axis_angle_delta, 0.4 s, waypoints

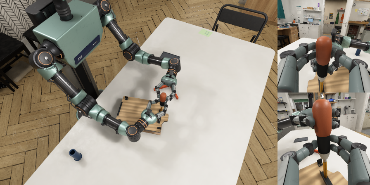R 636 -36 204, 19 98 -1, 98 -19 -2, 22, tips 0 -20 145, 12 20 146, -12 20 146. L 637 -26 253, 16 -99 -1, -99 -16 2, 27, tips 0 22 145, 12 -22 146, -12 -22 146. Base. Camera 829 -524 1088, -32 46 -83, 86 51 -5

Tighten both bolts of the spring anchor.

right position: 0.0 0.0 0.0; rotation: 0.64 -0.64 0.42 0.2; gripper: 0.8; thumb: 0.0 3.2 -1.7; index: 0.0 -2.5 -1.1; middle: 0.0 -2.7 -1.2
left position: 0.0 0.0 -0.2; rotation: 0.22 -0.03 -0.97 0.1; gripper: 1.2; thumb: 0.0 -3.3 -1.7; index: 0.0 2.7 -1.2; middle: 0.0 2.6 -1.0
base: 0.0 0.0 0.0
